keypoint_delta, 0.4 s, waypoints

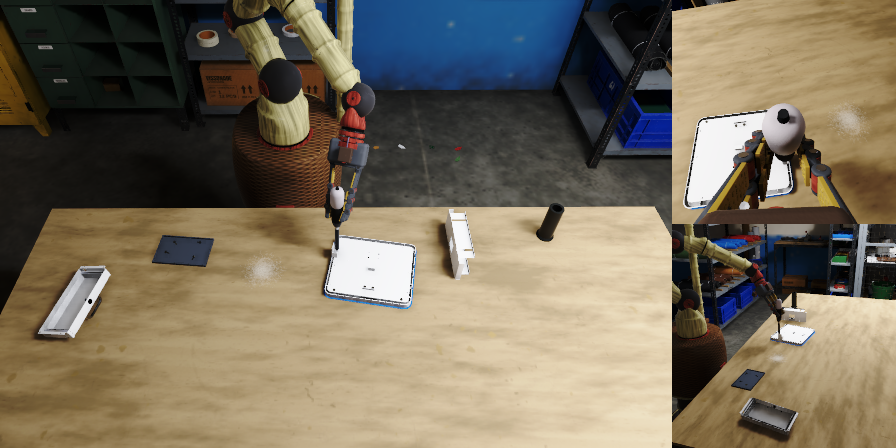R 4 961 891, -18 78 -60, -96 -2 27, 29. Base. Camera 1893, 0 75 66, 100 0 0

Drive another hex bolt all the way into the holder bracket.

R500498500472499508528500492
